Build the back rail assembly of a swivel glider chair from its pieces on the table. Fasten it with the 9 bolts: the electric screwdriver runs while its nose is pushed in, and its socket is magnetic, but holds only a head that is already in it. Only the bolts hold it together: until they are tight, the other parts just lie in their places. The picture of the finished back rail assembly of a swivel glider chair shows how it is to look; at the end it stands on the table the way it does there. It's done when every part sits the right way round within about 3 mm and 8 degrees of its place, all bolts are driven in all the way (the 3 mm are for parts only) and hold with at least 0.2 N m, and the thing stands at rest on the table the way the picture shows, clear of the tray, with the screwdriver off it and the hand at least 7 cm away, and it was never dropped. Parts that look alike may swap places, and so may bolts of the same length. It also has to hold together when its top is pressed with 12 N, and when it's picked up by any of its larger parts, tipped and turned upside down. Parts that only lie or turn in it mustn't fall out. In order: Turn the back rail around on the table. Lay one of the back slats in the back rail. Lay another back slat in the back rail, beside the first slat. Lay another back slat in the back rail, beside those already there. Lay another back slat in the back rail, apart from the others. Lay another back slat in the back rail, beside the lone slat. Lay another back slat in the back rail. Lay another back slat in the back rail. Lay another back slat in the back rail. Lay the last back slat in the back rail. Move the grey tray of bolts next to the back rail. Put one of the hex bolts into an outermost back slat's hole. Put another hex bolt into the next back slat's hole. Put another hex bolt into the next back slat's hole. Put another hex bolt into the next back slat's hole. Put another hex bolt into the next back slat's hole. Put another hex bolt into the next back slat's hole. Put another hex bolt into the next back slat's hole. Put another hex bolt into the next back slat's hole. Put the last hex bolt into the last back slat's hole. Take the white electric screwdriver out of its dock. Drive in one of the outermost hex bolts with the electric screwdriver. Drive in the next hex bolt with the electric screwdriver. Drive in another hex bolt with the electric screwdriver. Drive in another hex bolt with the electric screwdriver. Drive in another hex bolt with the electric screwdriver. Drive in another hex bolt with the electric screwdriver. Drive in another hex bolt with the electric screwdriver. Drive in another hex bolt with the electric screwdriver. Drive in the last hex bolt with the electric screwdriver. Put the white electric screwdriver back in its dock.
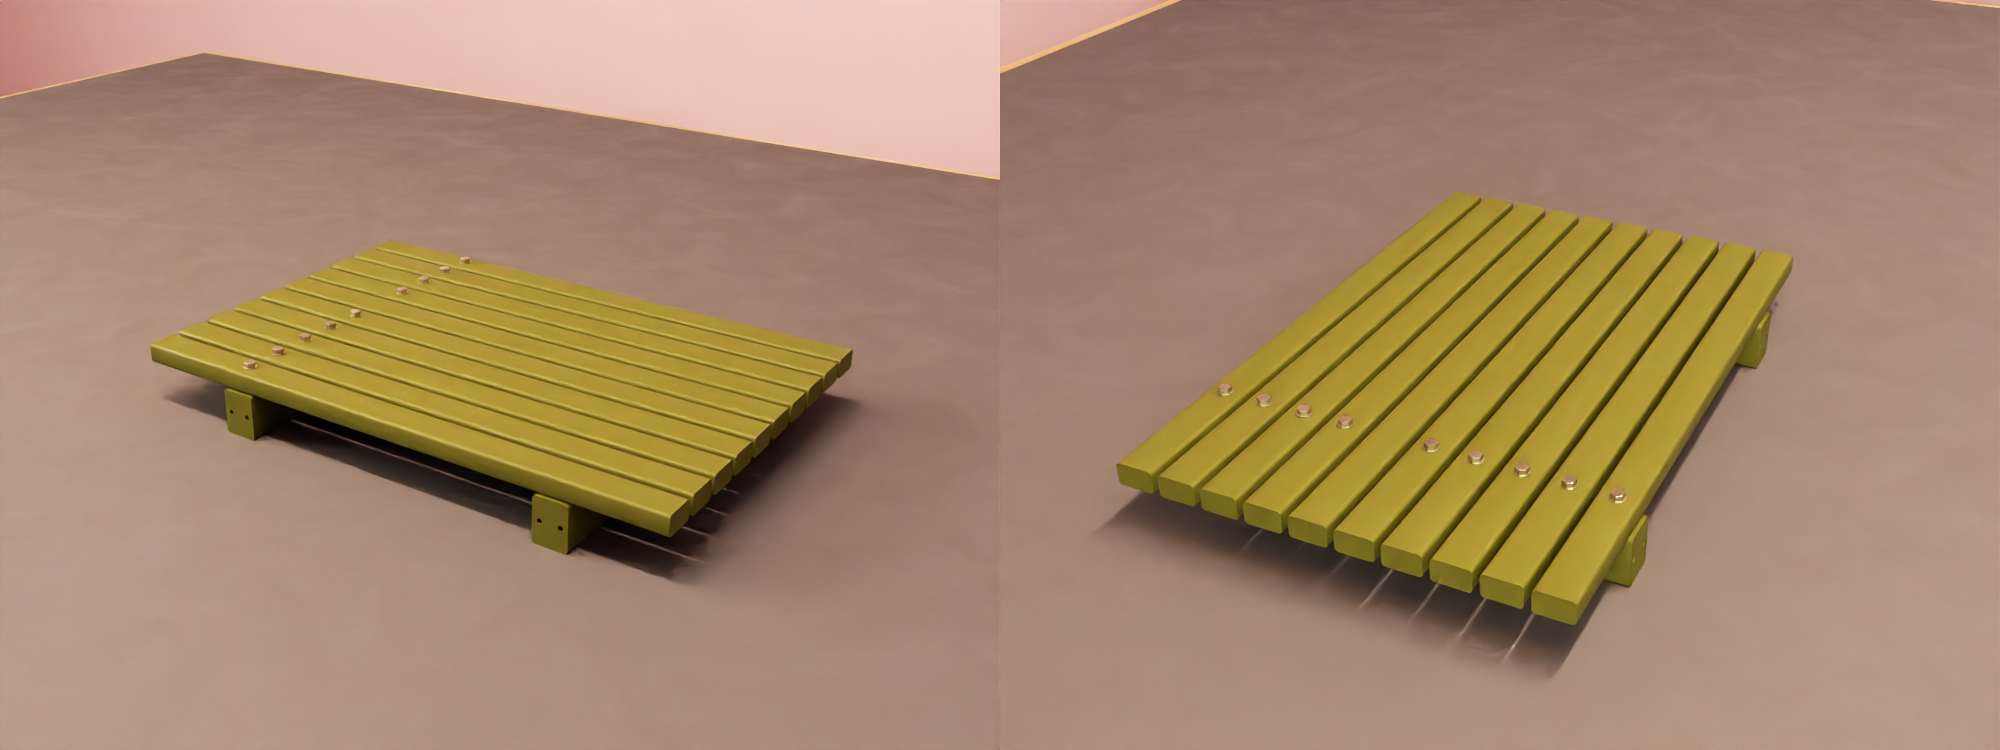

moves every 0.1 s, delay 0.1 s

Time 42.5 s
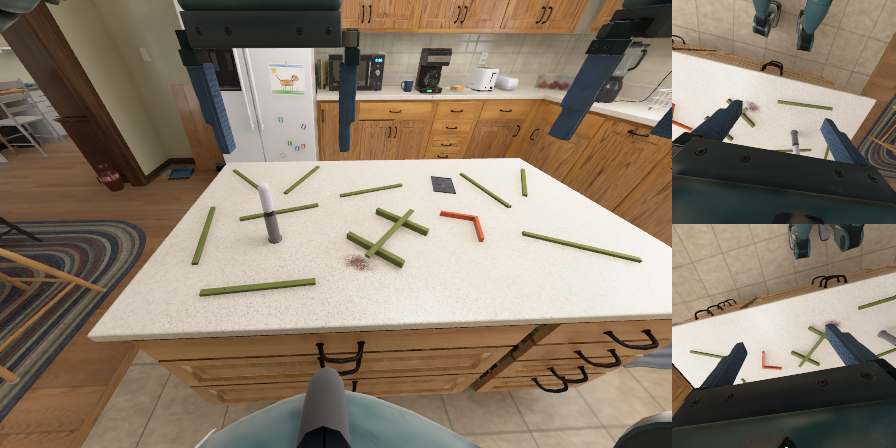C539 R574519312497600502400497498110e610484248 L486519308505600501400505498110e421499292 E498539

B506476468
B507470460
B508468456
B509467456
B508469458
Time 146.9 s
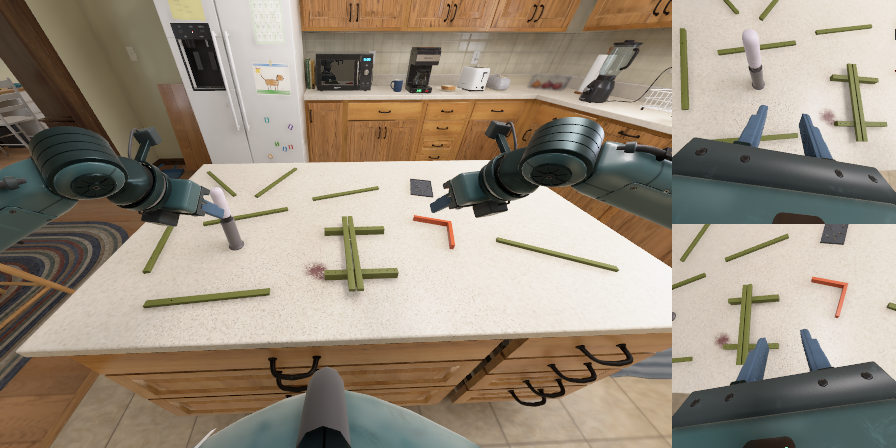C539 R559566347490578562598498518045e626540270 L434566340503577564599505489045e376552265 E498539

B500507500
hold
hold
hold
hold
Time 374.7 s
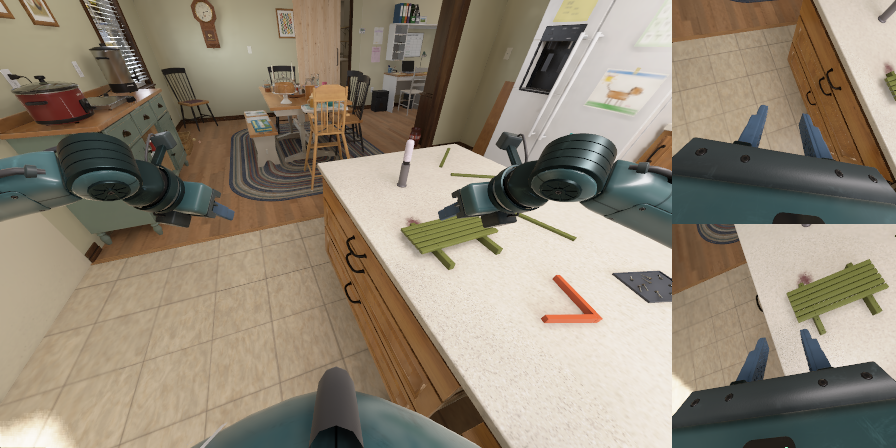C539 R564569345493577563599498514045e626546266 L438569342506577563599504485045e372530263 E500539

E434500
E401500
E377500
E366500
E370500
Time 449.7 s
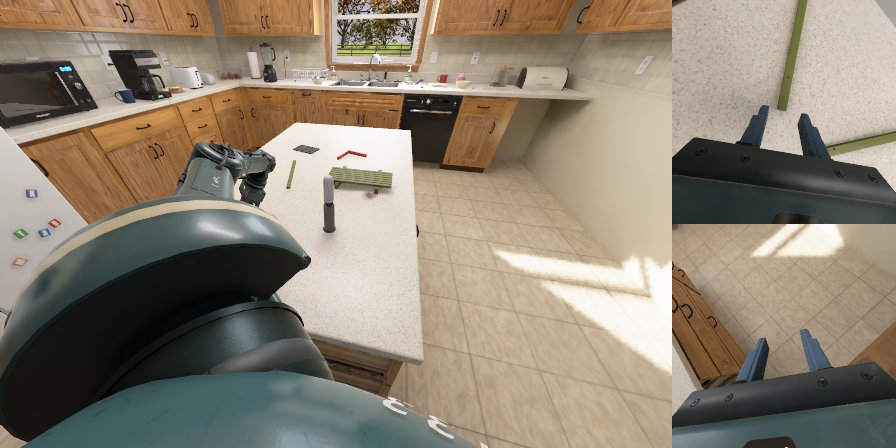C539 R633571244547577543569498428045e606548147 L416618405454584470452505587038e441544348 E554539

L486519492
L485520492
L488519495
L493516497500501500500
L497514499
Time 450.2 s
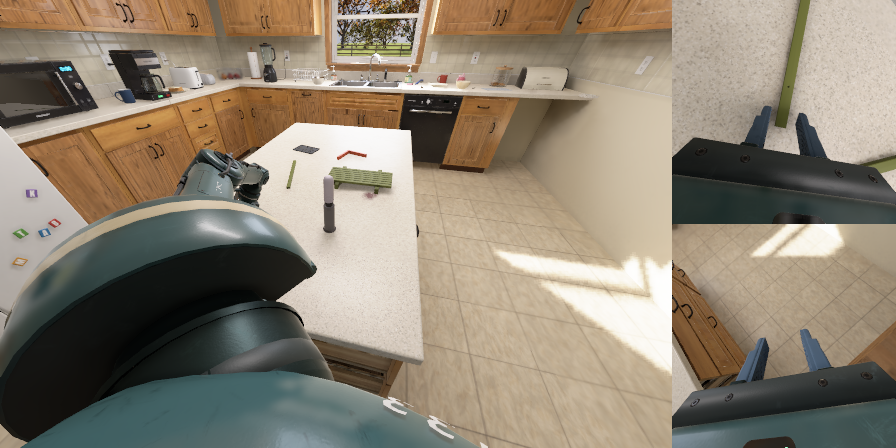C539 R633570244547577543569498428045e606548147 L410628401453583470452504588036e441548347 E554539

L498510499
L499507499
L500504500
hold
L500500500
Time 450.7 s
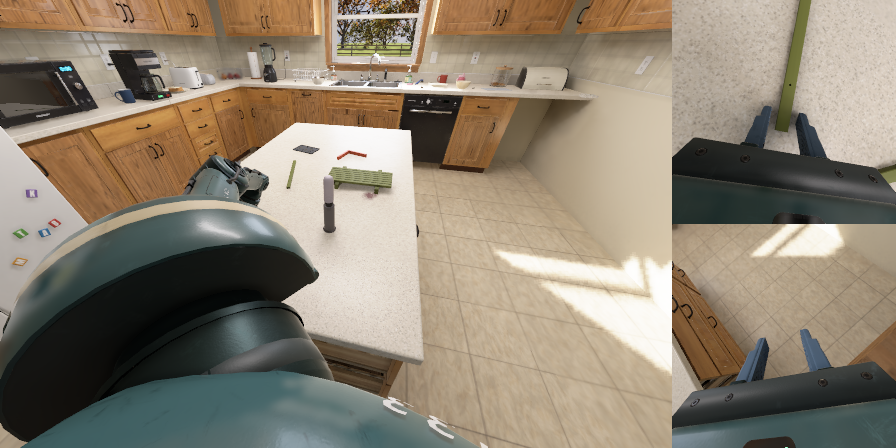C539 R633570244547577543569498428045e606548147 L409632401453583470452504588036e443551347 E554539

L499500500500500500477
hold
hold
hold
hold
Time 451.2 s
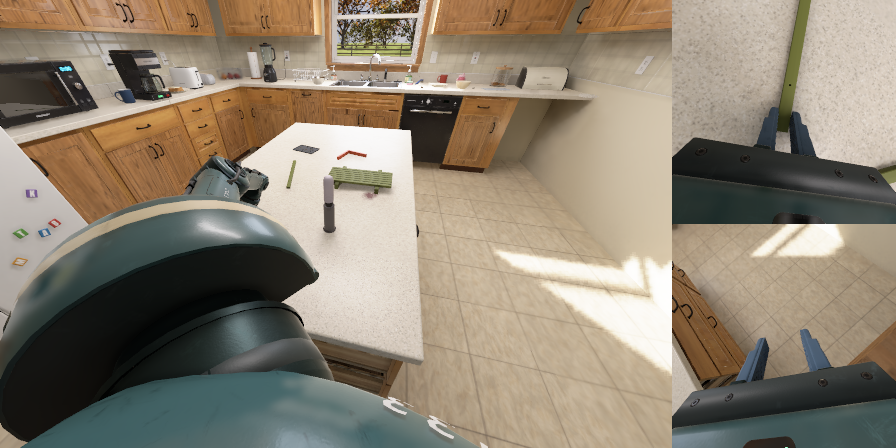C539 R633570244547577543569498428045e606548147 L409632401453583470452504588017e443551347 E554539

hold
L500500500500500500491
L500500500500500500491
L500500500500500500492
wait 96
L500498500
L500496500
L499489500
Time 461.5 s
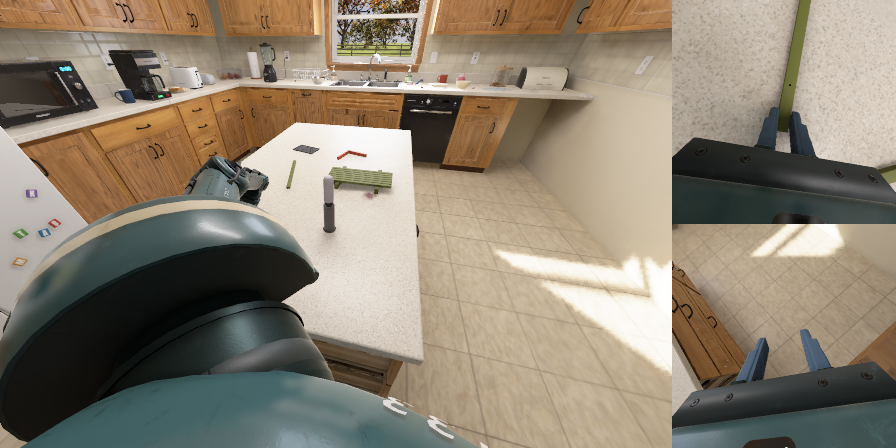C539 R633570244547577543569498428045e606548147 L409632401453583470452504588017e443551347 E554539

L500482499
L501473499500501500500
L503465500500503500500
L505460502499508501500
L508457505499514503500
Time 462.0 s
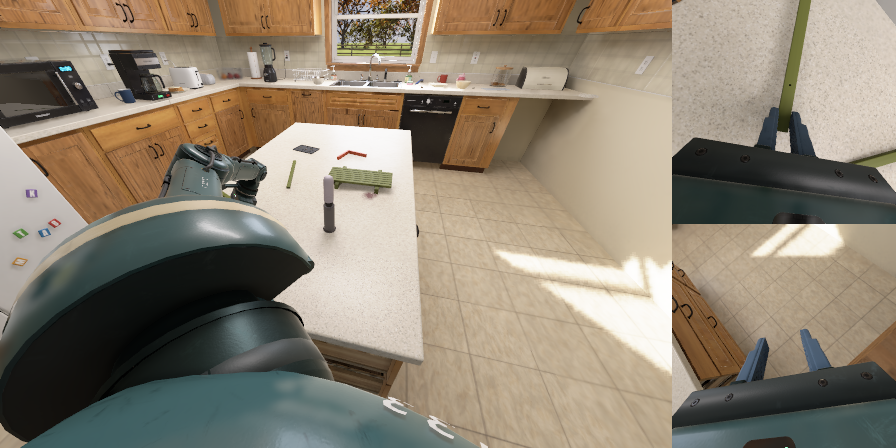C539 R633570244547577543569498428045e606548147 L410620401453584472454504589017e434543344 E554539

L510456508499520503500e474496484
L510456510500525504500
L510456511500527505500
L511456511500528505500e483500485
Re499497499 L512458510499529504500
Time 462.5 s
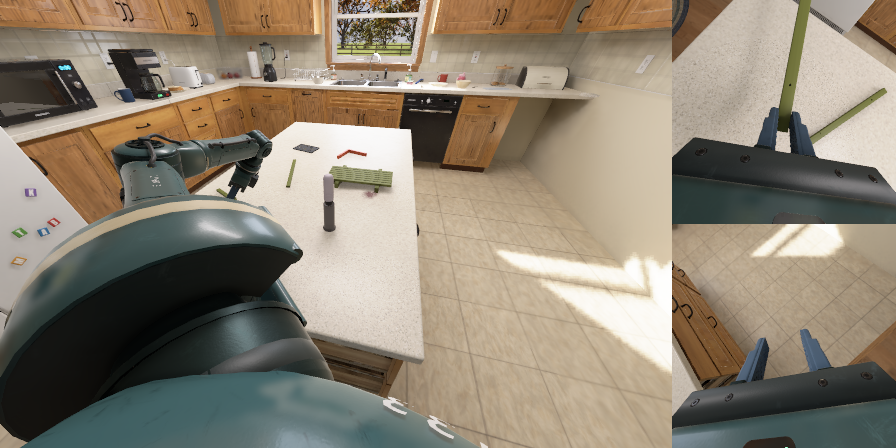C539 R633569244547577543569498428045e606547147 L415596404441580492491503600017e421539336 E554539

L514459510499529504500e487502488
Re500497499 L519464508499528504500
L525470504500527504500e491507491
L533475499500526503500
L540483492500524502500
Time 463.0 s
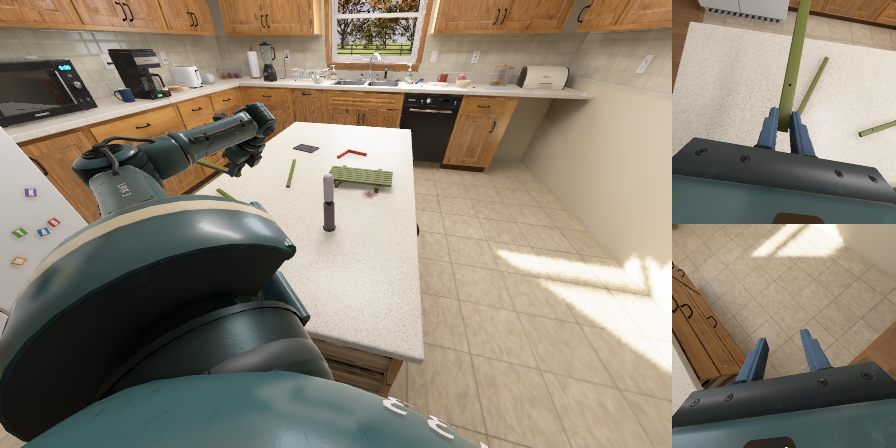C539 R633569244547577543569498428045e606547147 L426573407441576527546504589017e413539328 E554539

L546487488500522501500
L549490486500522500500
L551491485500522500500
L551491484500522500500
L551492485500522500500
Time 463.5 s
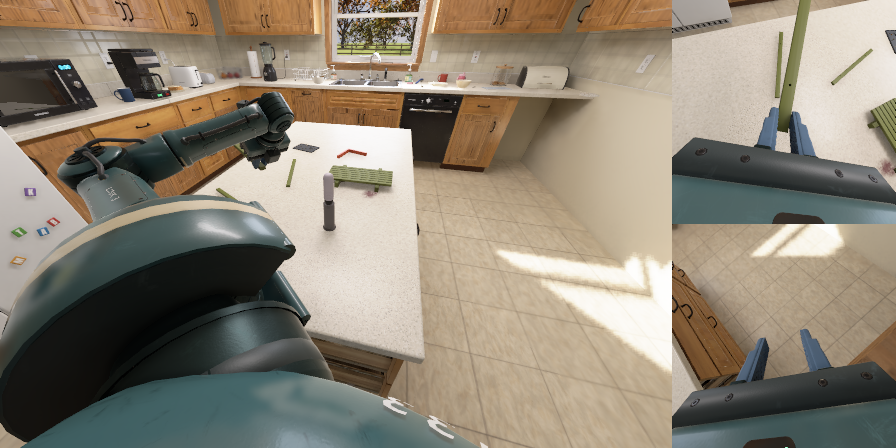C539 R633568244547577543569498428045e606547147 L451567400456575550578505562017e412538328 E554539

L551492485500523500500
L551493484500522500500
L551493483500522500500
L552492482500522500500
L552491482500522500500
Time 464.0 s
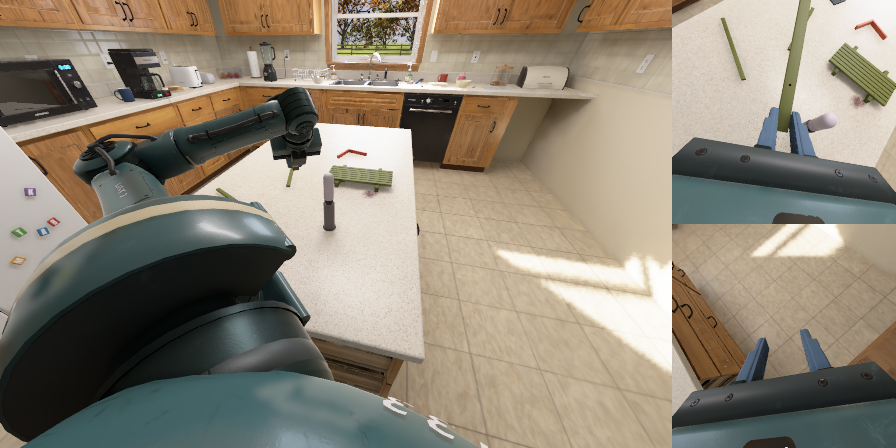C539 R633568244547577543569498428045e606547147 L475563392477575563596505529017e416538331 E554539

L551491482500522500500
L551493481500522500500
L549496479500522499500
L548500477500522500500
L547504475500522500500e515494511
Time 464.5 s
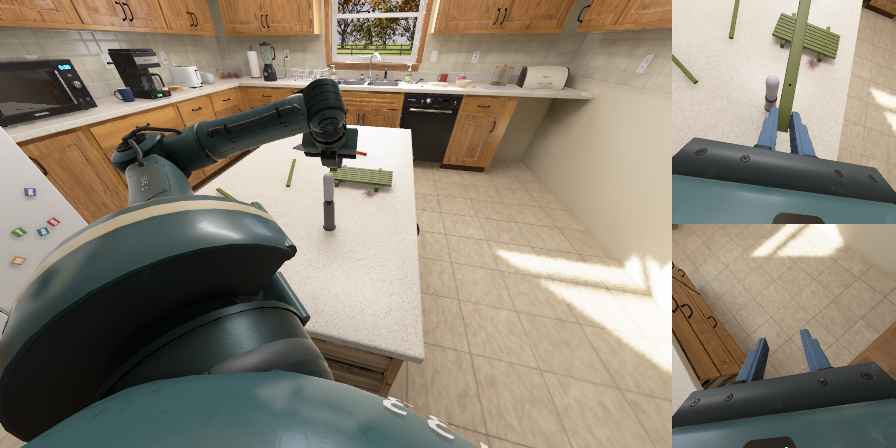C539 R633568244547577543569498428045e606547147 L502559381504575566599505488017e424537338 E554539

L546507473499522500500
L545509471499522500500
L545510470499521500500e520496511
Re500501500 L545508470499521500500
L544508468499522500500e524495511
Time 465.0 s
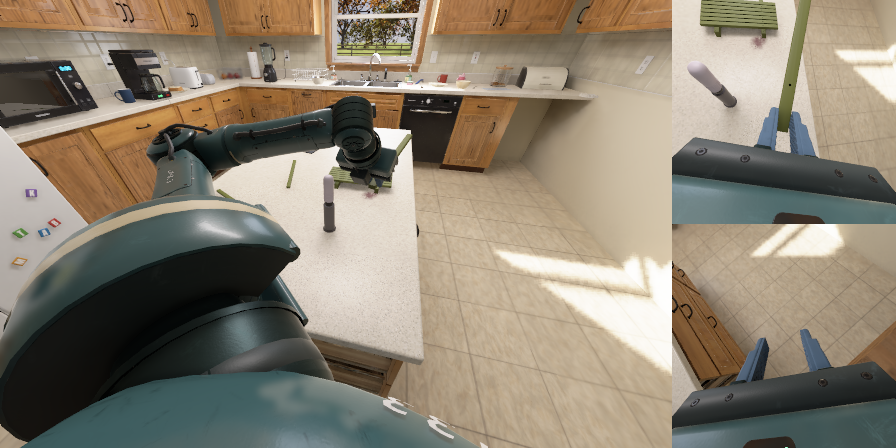C539 R633571244547577543569498428045e606547147 L526565366529576558586505449017e434537344 E554539

Re501504501 L544508468499522500500
L545506468500522500500e528492510
Re501505501 L542508470500520500500
L537505474500518499500e525493507
Re501504501 L527507480499514500500
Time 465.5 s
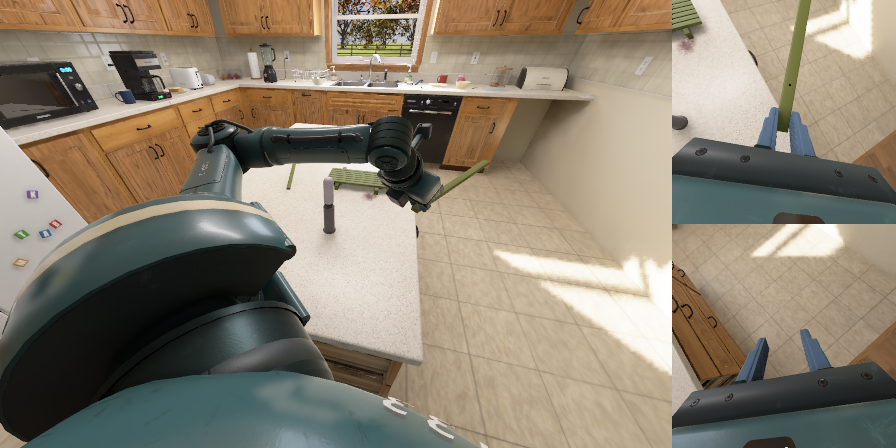C539 R633571244547577543569498428045e605548147 L549569350549577541559506420017e449536351 E554539

L519501487500509500500e514495503
L510503492500505500500
L505499497500502499500
hold
hold
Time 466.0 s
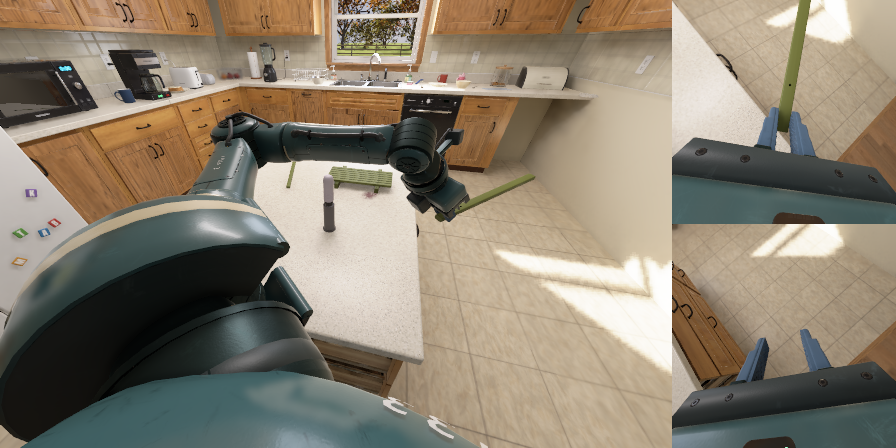C539 R633570244547577543569498428045e606547147 L558570343554578532546505411017e456534352 E554539

hold
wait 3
E489500
E464500
E431500
E398500
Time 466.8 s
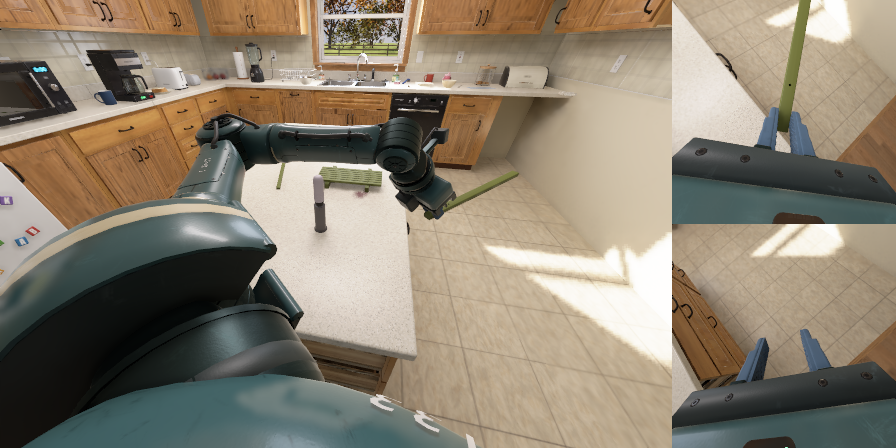C539 R631570254543577547575498434045e611547156 L548570348552578536553505415017e447534348 E550539

L500499500 E374500
E364500
E369500
E389500
E421500
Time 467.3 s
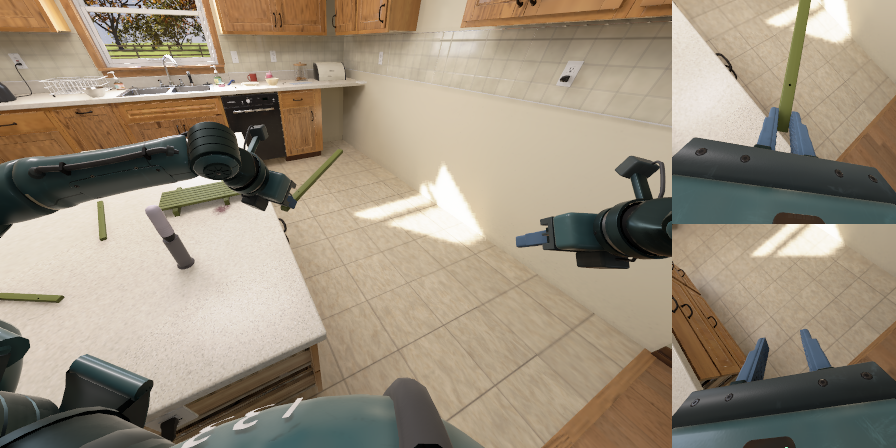C539 R587570329506577563600498493045e631547239 L464570352519578560594505465017e383534291 E512539

hold
hold
hold
hold
hold
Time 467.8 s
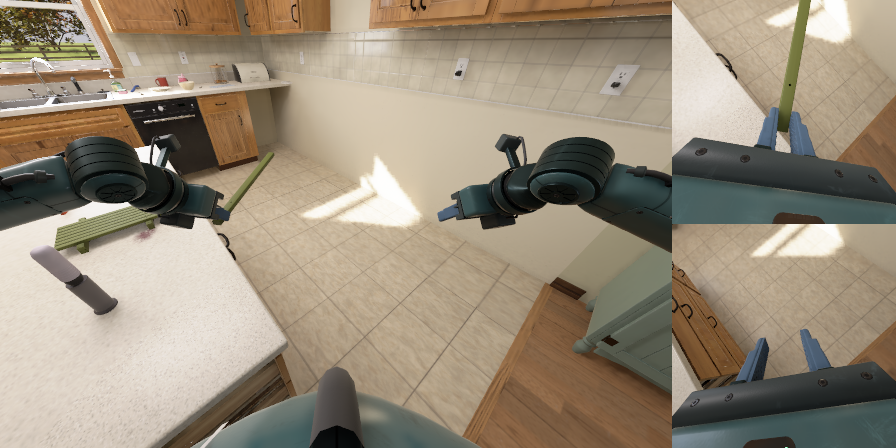C539 R564570345493577563599498514045e626547266 L439570342506578563599505485017e372534265 E500539

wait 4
B500499501
B501498503
B502496506
B503495508
B504493511
B505491514
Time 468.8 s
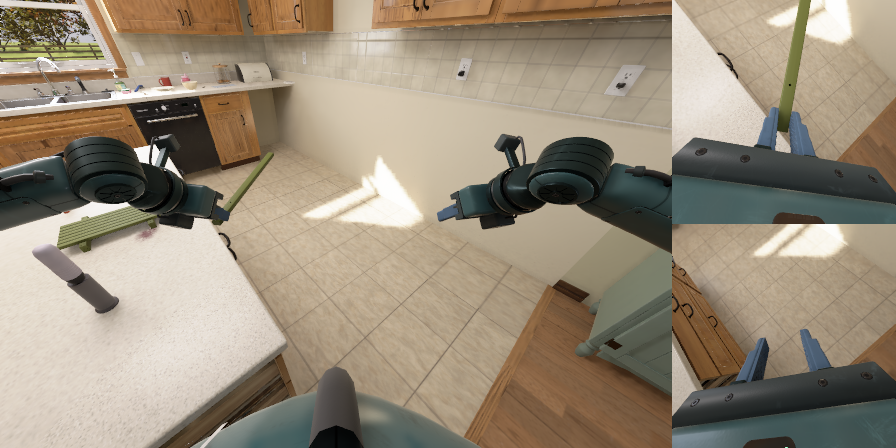C539 R564570345493577563599498514045e626547266 L439570342506578563599505485017e372534265 E500539

B506488517
B506487519
B507485521
B509484524
B510482527
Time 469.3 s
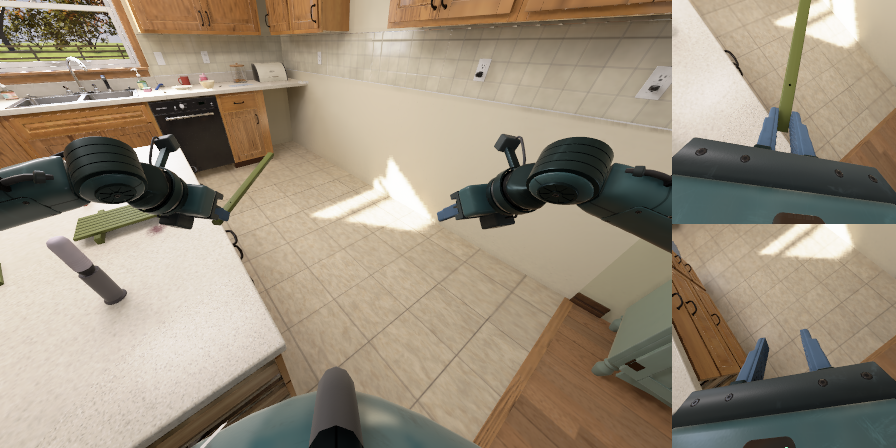C539 R564570345493577563599498514045e626547266 L439570342506578563599505485017e372534265 E500539

B510481529
B511479531
B512477534
B513476536
B514475538
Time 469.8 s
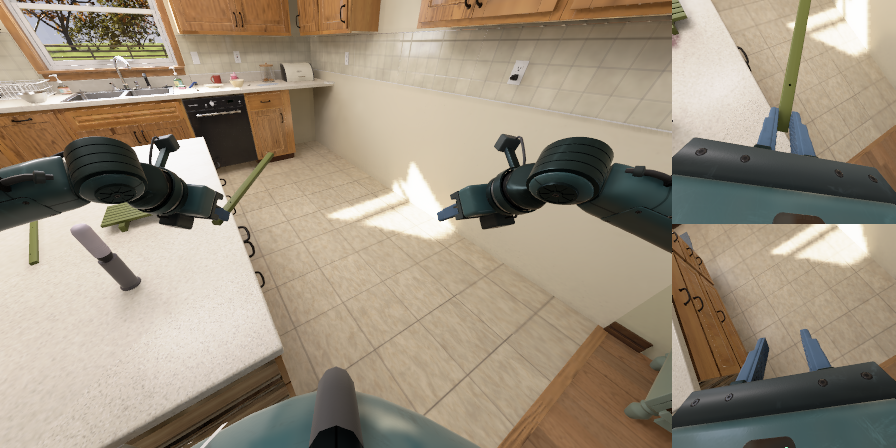C539 R564570345493577563599498514045e626547266 L439570342506578563599505485017e372534265 E500539

B515473540
B515471543
B516471544
B517470546
B518468548
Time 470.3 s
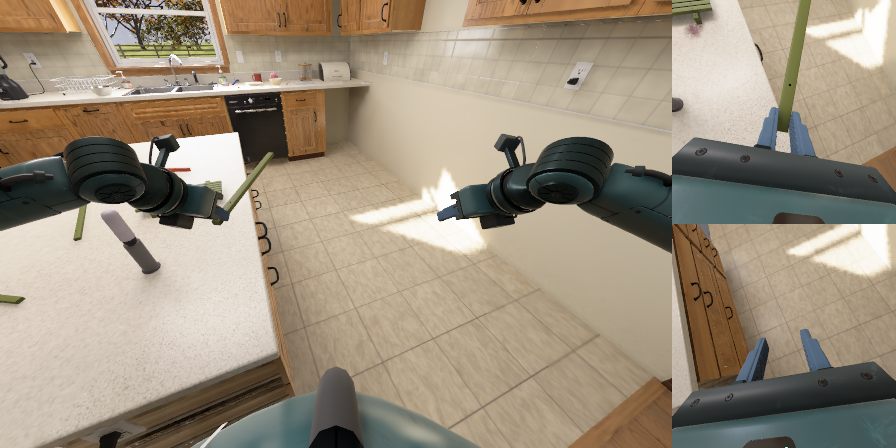C539 R564570345492577563599498514045e626547266 L439570342506578563599505485017e372534265 E500539

B518467550
B519466551
B519465552
B520464554
B520464555
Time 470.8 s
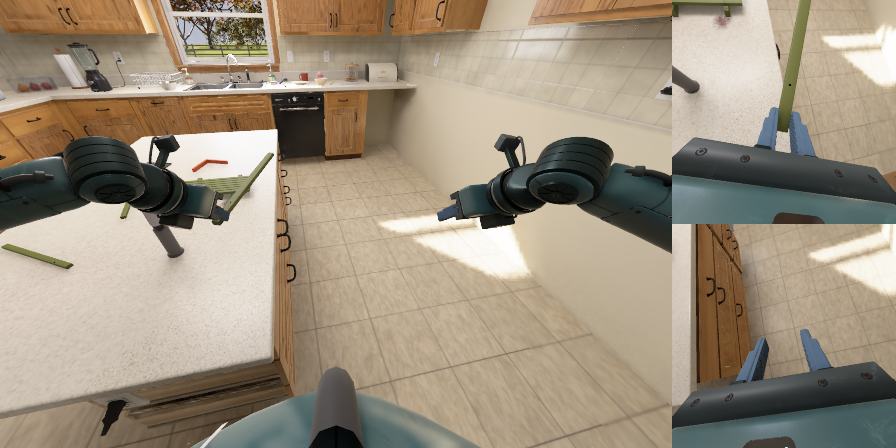C539 R564570345493577563599498514045e627547270 L439570342506578563599505485017e374534263 E500539

B521463556
B521462557
B522462558
B522461559
B522461560
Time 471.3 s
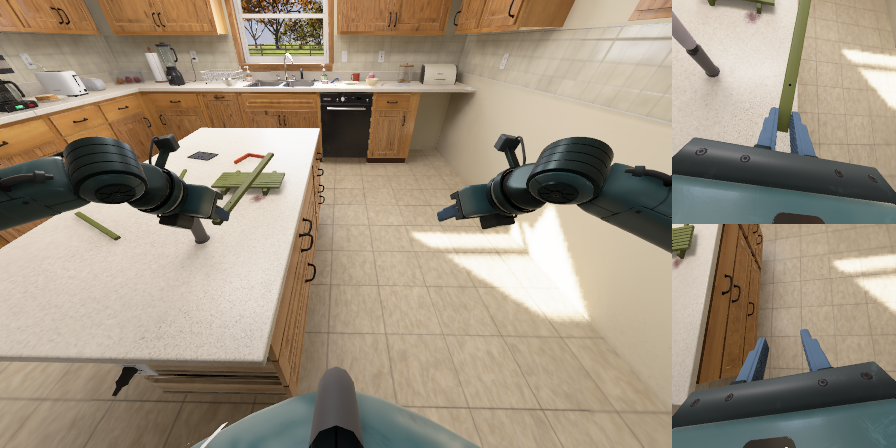C539 R564570345493577563599498514045e626547266 L439570342506578563599505485017e372534265 E500539

B523460561
B523460560
B523460560
B523460561
B523460562
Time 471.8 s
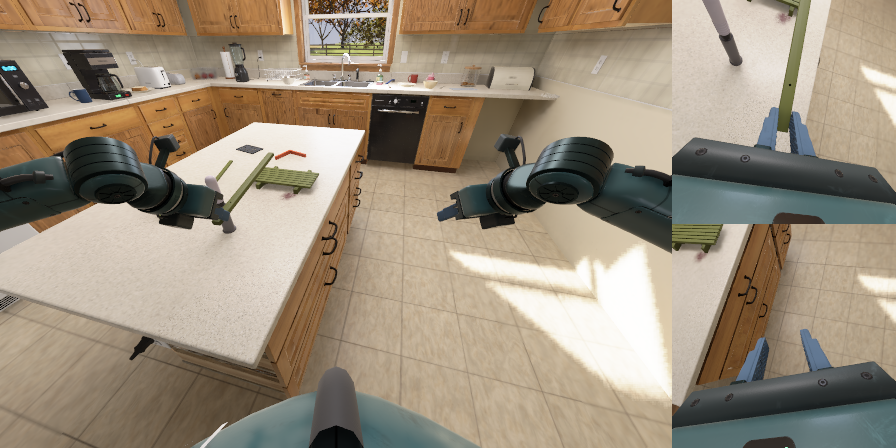C539 R564570345493577563599498514045e626547266 L439570342506578563599505485017e372534265 E500539

B523460562
B522460560
B522460560
B522460560
B522461560
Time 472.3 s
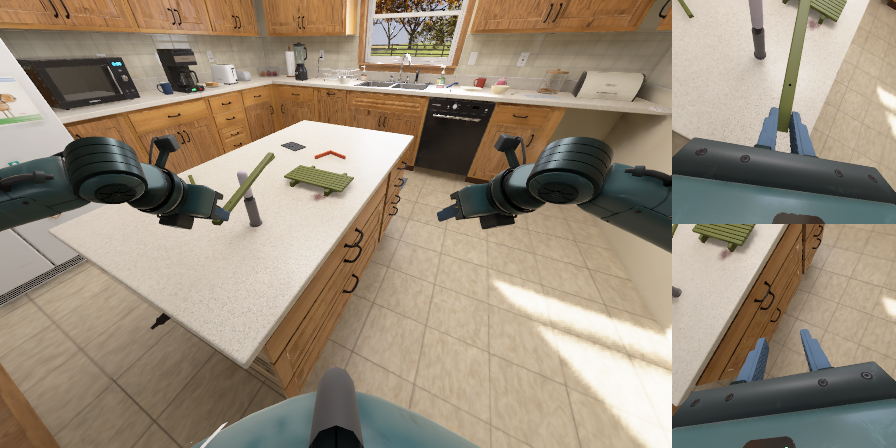C539 R564570345493577563599498514045e626547266 L439570342506578563599505485017e372534265 E500539

B522461559
B522462558
B521463557
B521463556
B521463555
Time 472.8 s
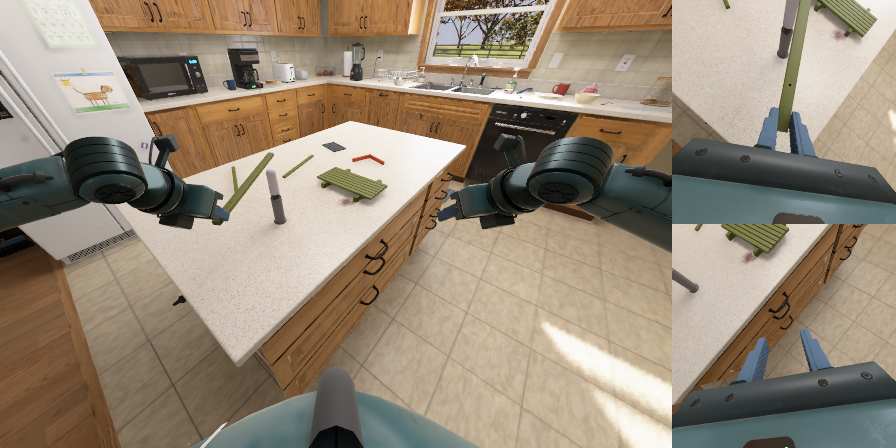C539 R564570345492577563599498514045e626547266 L439570342506578563599505485017e372534265 E500539

B520464554
B519465553
B519466551
B518467549
B518468548
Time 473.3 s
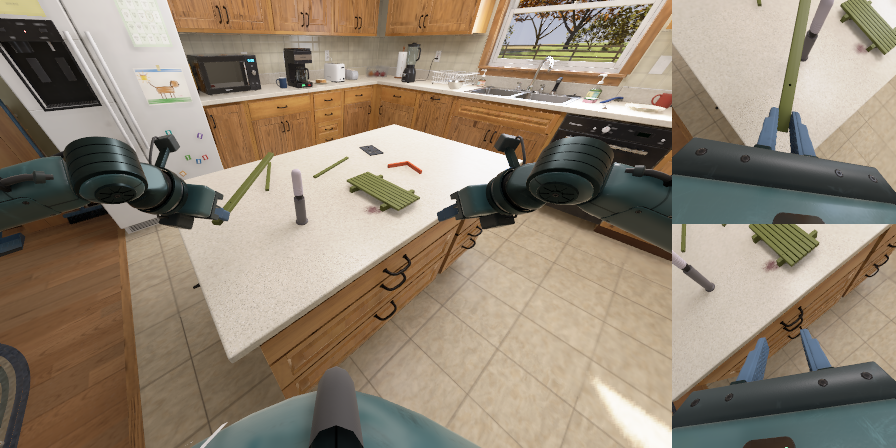C539 R564570345493577563599498514045e626547266 L439570342506578563599505485017e372534265 E500539

B517470546
B516471544
B515472543
B514473541
B514474538
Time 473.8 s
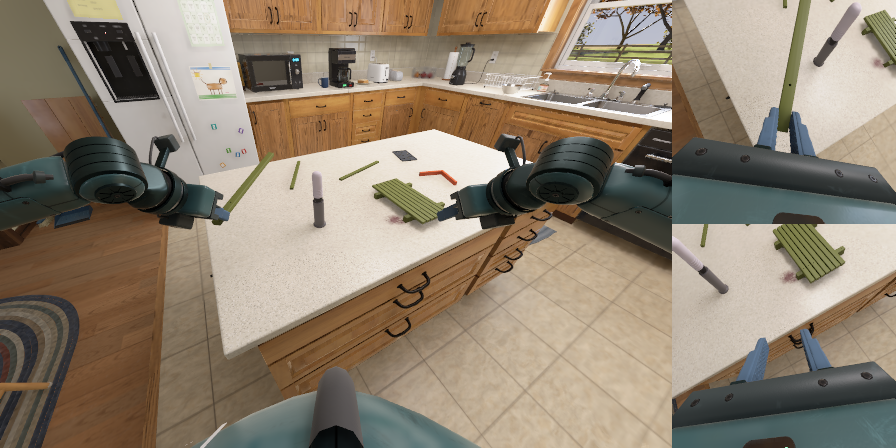C539 R564570345493577563599498514045e626547266 L439570342506578563599505485017e372534265 E500539

B513476536
B512477534
B511479532
B511480529
B510482526
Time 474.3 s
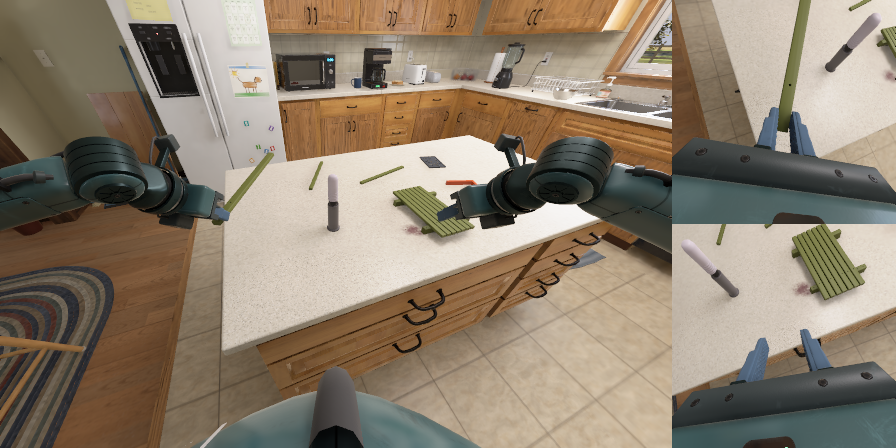C539 R564570345493577563599498514045e626547266 L439570342506578563599505485017e372534265 E500539

B509484524
B507486522
B506487520
B506489517
B505491514
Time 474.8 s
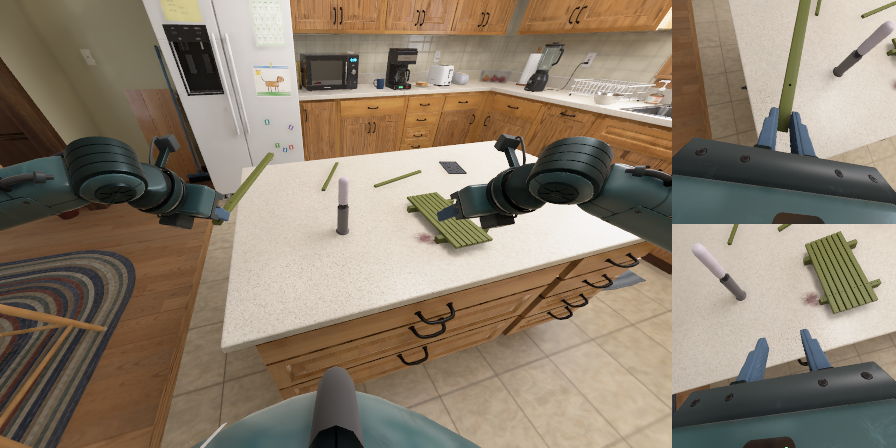C539 R564570345493577563599498514045e626547266 L439570342506578563599505485017e372534265 E500539

B504492511
B503494508
B502496505
B501498503
hold
